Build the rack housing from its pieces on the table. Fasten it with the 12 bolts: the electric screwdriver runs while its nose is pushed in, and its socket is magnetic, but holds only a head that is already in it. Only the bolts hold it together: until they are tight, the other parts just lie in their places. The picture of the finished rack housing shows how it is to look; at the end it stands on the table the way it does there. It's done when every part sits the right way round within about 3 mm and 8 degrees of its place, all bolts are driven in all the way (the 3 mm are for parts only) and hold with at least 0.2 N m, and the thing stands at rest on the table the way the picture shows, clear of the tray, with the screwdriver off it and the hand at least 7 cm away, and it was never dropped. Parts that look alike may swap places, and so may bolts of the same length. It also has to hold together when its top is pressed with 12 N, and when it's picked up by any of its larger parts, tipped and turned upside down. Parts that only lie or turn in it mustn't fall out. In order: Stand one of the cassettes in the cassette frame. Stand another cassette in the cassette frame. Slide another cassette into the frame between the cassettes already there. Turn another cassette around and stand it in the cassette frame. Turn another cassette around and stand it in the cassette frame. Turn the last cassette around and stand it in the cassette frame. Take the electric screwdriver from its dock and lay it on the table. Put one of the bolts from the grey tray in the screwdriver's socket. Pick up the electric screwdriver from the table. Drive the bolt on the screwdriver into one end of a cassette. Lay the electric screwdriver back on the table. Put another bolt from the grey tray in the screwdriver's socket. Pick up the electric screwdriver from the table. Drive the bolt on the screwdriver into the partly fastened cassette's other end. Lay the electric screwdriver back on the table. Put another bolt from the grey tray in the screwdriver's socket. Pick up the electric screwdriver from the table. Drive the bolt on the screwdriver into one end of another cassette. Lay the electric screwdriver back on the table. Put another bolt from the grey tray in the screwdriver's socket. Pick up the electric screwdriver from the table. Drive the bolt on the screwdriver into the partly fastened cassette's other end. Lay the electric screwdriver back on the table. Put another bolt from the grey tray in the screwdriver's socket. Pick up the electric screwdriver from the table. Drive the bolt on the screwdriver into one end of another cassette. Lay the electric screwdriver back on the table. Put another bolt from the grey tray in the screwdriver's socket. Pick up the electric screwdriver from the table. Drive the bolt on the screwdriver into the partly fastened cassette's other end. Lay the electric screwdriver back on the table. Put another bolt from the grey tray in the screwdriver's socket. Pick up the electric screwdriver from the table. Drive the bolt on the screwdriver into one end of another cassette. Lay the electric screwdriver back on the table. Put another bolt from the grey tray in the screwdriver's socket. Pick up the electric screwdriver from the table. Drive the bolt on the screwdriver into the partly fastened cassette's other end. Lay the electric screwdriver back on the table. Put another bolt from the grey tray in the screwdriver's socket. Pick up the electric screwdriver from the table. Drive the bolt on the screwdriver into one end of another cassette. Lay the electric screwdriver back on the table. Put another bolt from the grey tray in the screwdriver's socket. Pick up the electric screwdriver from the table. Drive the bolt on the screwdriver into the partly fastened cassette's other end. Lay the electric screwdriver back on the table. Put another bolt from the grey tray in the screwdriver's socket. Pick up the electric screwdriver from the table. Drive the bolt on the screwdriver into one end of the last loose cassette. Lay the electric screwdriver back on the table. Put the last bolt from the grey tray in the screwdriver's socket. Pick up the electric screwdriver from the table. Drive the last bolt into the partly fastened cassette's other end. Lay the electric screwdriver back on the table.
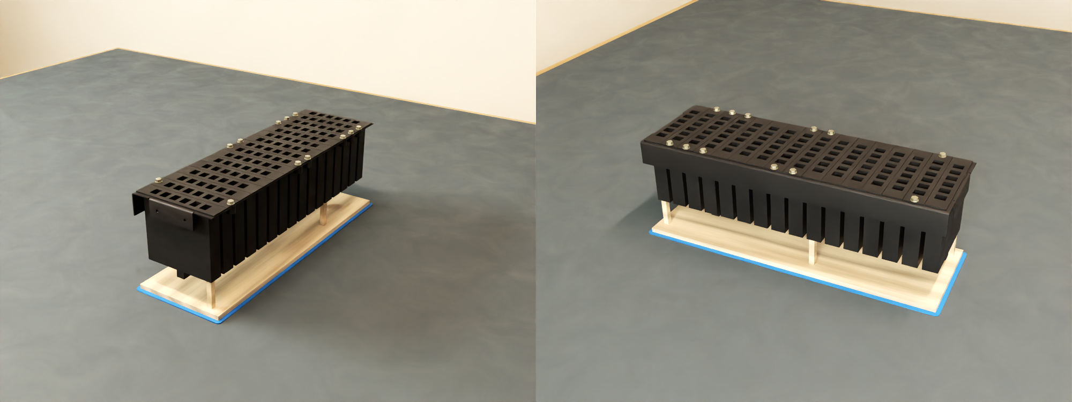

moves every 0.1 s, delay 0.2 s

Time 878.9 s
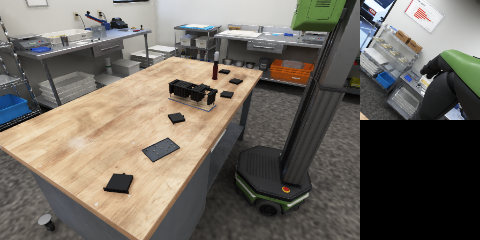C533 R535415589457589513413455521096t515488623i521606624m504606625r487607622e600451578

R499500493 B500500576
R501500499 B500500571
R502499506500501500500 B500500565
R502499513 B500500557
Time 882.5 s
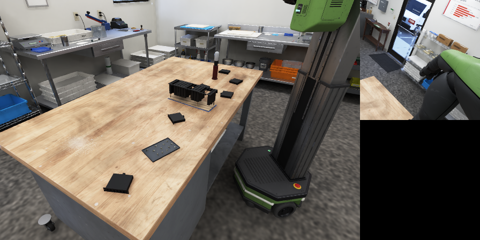C533 R501445541470593480405472514096t515490623i521602625m504605625r488605622e568474552

R484550509492510492500
R487548510493510493500
R489548511493511493500
R490549512493511493500
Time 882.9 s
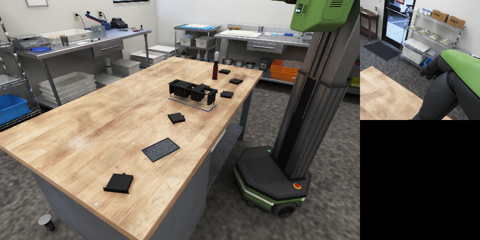C533 R494463544476593473406485529096t515490623i521602625m504605625r488605622e565485554

R491551512493511493500
R491552512494511493500
R494553512494512493500
R497553512494512493500
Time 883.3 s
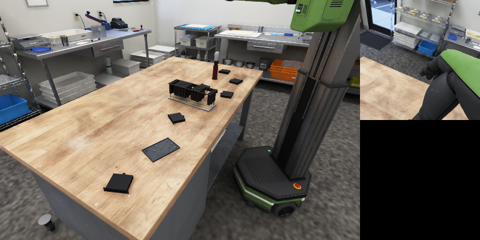C533 R490484549481592467411498546096t515490623i521602625m504605625r488605622e564500557

R499552511495512493500
R501552511495512494500
R503551512496512494500
R505550514496512494500
